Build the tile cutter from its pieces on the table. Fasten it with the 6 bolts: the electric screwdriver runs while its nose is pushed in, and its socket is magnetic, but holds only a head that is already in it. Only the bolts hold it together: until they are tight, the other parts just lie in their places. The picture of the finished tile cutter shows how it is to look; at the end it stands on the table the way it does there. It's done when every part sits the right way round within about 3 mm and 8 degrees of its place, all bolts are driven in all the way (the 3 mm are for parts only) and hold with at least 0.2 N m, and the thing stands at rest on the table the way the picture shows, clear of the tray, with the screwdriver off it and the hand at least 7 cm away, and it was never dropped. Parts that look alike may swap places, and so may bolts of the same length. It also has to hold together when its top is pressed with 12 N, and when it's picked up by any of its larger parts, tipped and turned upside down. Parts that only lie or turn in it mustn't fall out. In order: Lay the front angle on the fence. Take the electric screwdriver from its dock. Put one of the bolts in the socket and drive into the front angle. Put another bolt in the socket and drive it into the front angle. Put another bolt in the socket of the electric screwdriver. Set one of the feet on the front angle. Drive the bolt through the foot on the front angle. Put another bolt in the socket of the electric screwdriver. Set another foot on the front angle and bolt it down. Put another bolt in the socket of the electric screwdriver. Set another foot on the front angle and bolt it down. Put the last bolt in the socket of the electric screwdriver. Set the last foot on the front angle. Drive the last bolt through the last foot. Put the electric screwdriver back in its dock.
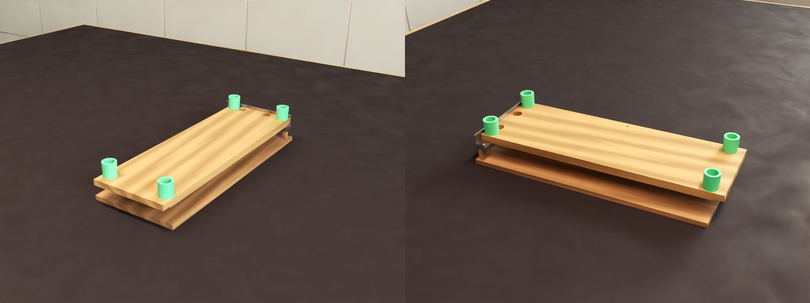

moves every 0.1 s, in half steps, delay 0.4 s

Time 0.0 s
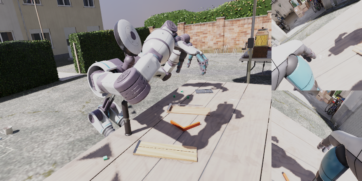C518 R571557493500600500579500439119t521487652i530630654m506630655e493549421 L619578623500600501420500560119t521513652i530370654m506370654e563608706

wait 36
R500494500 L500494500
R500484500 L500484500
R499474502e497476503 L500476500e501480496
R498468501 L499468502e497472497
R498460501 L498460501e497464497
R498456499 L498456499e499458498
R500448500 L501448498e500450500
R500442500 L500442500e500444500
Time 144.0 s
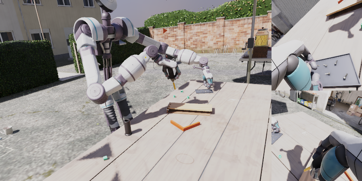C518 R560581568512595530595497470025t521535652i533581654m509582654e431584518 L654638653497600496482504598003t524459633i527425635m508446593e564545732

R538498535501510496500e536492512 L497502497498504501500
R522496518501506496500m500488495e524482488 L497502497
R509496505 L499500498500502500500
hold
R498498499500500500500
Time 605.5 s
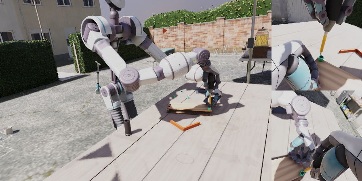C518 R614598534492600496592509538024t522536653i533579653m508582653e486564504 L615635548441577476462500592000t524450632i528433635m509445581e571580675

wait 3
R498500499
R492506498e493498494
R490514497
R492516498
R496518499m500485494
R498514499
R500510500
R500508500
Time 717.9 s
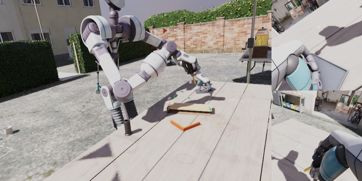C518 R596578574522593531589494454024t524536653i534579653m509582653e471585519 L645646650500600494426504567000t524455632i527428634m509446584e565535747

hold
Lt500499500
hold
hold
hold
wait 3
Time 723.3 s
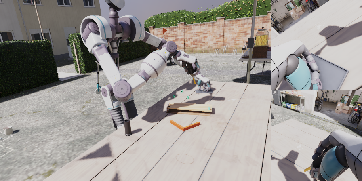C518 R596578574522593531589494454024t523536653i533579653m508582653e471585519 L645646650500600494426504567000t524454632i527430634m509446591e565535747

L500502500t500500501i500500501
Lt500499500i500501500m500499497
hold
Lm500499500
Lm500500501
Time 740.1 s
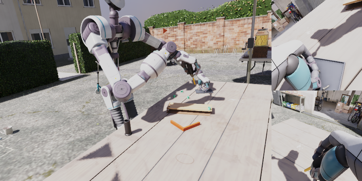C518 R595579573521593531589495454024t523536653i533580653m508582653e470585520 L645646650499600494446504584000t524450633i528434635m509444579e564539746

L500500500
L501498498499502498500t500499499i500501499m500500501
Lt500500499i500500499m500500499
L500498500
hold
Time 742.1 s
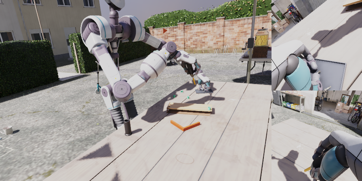C518 R595578573522593531589495454024t523536653i533580653m508582653e470585520 L646645650500600494447506585002t524458634i527425635m509446592e564539746

L503488503
hold
hold
hold
hold
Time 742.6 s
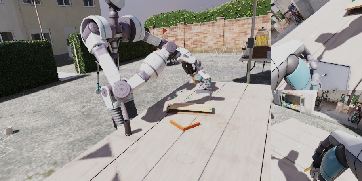C518 R595578573522593531589495454024t523536653i533580653m508582653e470585520 L648638651500600493447505584002t524458633i527425635m509446592e565534748

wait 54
L498502499
L496508499500492500500
L495514496500486500500
L494520492500480500500
L492524490500478500500
L494526492499484498500
L497524497501492498500
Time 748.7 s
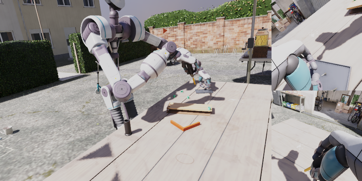C518 R595578573522593531589495454024t523536653i533580653m508582653e470585520 L647639651500600493444505582002t524458633i527425635m509446592e565534748

hold
hold
L500498500
hold
hold
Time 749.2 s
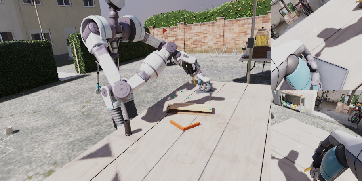C518 R595578573521593531589495454024t523536653i533580653m508582653e470585520 L646646649501600493433505574002t524458633i527425635m509446592e563538747

hold
hold
hold
L500500500
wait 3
L501502502
hold
L500502500t500499500
Lt500496500i500504500
Rt501525491 L500502500t500498499i500502499
Lt501496498i501504498m500500497
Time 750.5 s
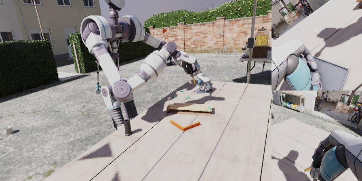C518 R595578573522593531589495454024t523536653i533580653m508582653e470585520 L646646649501600494433505574002t524458633i527425635m509446592e563539747

Lt501495498i501504498m500501496
hold
L500502500m500500496
Lt500498500i500502500m500500496
L498502499t499503502i499498502m500499505
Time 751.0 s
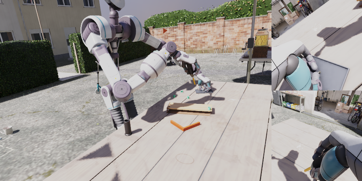C518 R595578573522593531589495454024t523536653i533579653m508582653e470585520 L647646649501600494433505574000t524455633i527428635m509446592e563539747

L499502498
L500504500t499502501
Lt500498501i500503501
Lt500497501i500504501
Lt500497501
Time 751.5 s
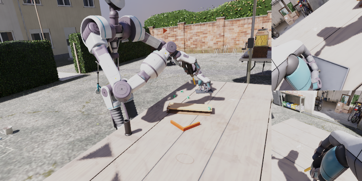C518 R595578573522593531589495454024t523536653i533579653m508582653e470585520 L647646649501600494433505574000t525451632i528432634m509446587e563539747

L498504499t500499500i500501500
Lt500497498i500503498m500500497
L498504501t501495497i501504497m500501496
hold
Lt500498499i500503499m500500496
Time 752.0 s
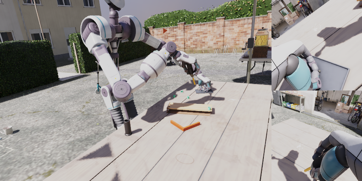C518 R595578573522593531589495454024t523536653i533579653m508582653e470585520 L647646649501600493433506574000t524450633i528433635m509446593e563539747

L500502500m500500496
Lm500500496
Lm500500497
Lm500499498
hold
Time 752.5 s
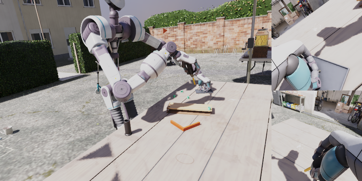C518 R595579573522593531589495454024t523536653i533579653m508582653e470585520 L646646649501600493433505574000t524449632i528433635m509446589e563539747

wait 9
Lt501498499
hold
hold
hold
L498500499
L498498499m500500499
L500494500
L500488500m500500498
L500484500
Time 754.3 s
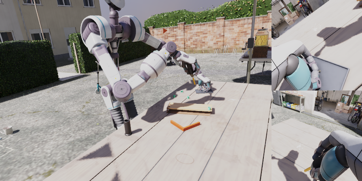C518 R595578573522593531589495454024t523536653i533579653m508582653e470585520 L647646649501600493433505574000t524450632i528434635m509445584e563539747

L500486500
L499492502
hold
hold
hold
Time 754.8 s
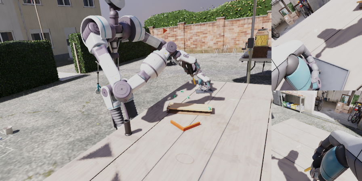C518 R595578573522593531589495454024t523536653i533579653m508582653e470585520 L646644649501600494433506574000t524450633i528434635m509445582e563538747

hold
hold
hold
hold
hold
hold
hold
hold
Li500502499
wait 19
Rt501525492
hold
hold
hold
hold
hold
hold
hold
hold
hold
hold
hold
L500492500
L501476498498500501500
L494462490495498505500
L485456477489496509500
L473460462483496516500t501498500
L465472445478494521500
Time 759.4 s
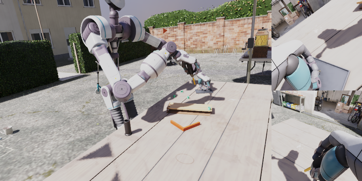C518 R595579573521593531589495454024t523536653i533579653m508582653e470585520 L646643649501600494433505574000t524450633i528434635m509445582e563536748

L463482438475492522500
L464484436473492524500t501497499
L465482437473494524500
L463484438473494524500
L462486440473492524500
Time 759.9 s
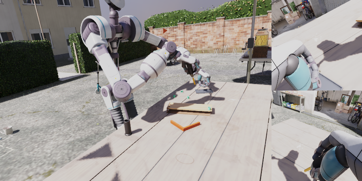C518 R595578573522593531589495454024t523536653i533579653m508582653e470585520 L641633641491598481430507571000t524450633i528434635m509445582e564532749

L464486441473492524500
L465486439475492524500
L463488438475492524500
L462486436473492524500
L459486437473494524500
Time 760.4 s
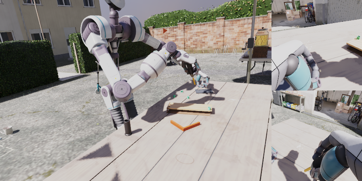C518 R595578573521593531589495454024t523536653i533579653m508582653e470585520 L630628623472586458424507564000t525450633i528434635m509445582e561542746

L459484437473494522500
L458486435473492522500e468558473
R502500501 L459488437475492522500
R505504504 L463488444478494521500
R509510506 L471492455481494518500
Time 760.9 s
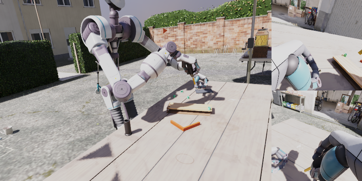C518 R595579573521593531589495454024t523536653i533579653m508582653e470585520 L620623605459566437418504558000t525450633i528434635m509445582e555557741

R511512507 L478492465486496513500
R509510506 L487494478492498506500
L496496491495498503500
L499500498
hold
